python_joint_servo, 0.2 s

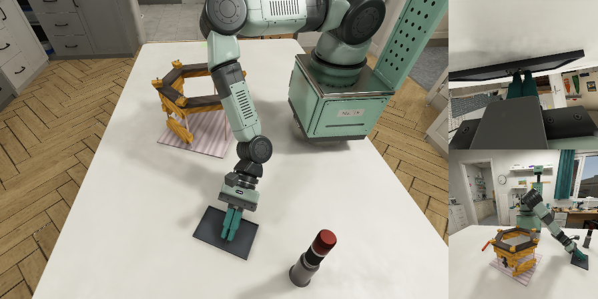R joints -8 81 39 111 -12 -42 129, 372 396 21, 36 74 -57, -90 44 0, 6. Camera 395 648 584, -4 -70 -72, -100 7 -1
arm.servo_j([-0.132, 1.422, 0.675, 1.930, -0.207, -0.740, 2.259])
arm.gripper.move(0.006)

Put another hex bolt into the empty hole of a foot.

arm.servo_j([-0.128, 1.406, 0.679, 1.944, -0.199, -0.739, 2.257])
arm.gripper.move(0.000)
